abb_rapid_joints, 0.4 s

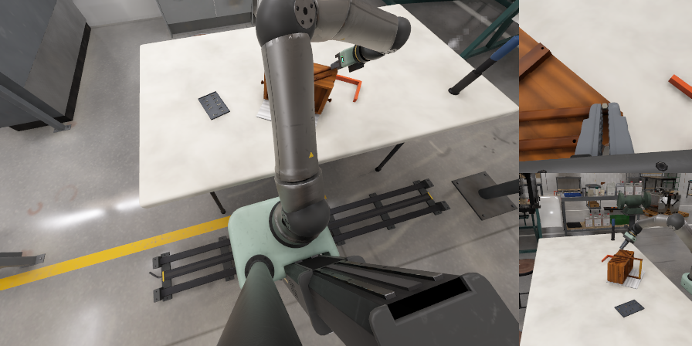R joints -7 43 -74 104 88 73 75, 530 -327 175, 65 7 -76, 14 -99 3, 6. Torso joints 388. Base. Camera -11 134 616, 39 -11 -91, -28 -96 0
MoveAbsJ [-6.9,43.2,-74.4,104.3,87.8,72.9,75.0], vmax, fine, tool0;
g_MoveTo 6.0;
Set_torso [388.3];
Set_base [0.0,0.0,0.0];

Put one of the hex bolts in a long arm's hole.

MoveAbsJ [-7.0,43.1,-74.5,104.2,87.7,72.9,75.1], vmax, fine, tool0;
g_MoveTo 0.0;
Set_torso [383.1];
Set_base [0.0,-0.2,0.0];
